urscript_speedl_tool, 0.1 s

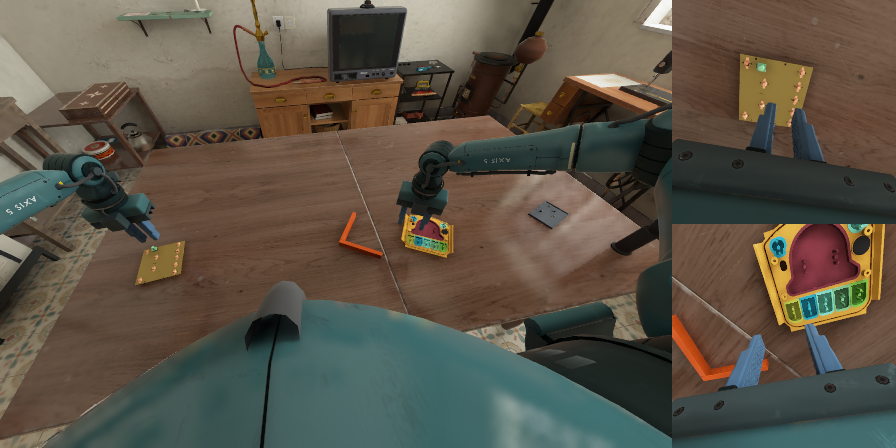R 214 489 405, 0 100 -1, 93 0 -36, 48. L -490 472 345, 0 100 0, 97 0 25, 20. Base. Camera 577, 0 77 63, 100 0 0

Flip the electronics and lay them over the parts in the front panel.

speedl(in_tool([0.000, 0.000, 0.000, 0.00, 0.00, 0.00]), a=5) # right
rq_move(144) # right
speedl(in_tool([0.033, -0.111, 0.022, 0.02, 0.00, -0.15]), a=5) # left
rq_move(209) # left
set_base([0.000, 0.000, 0.00])
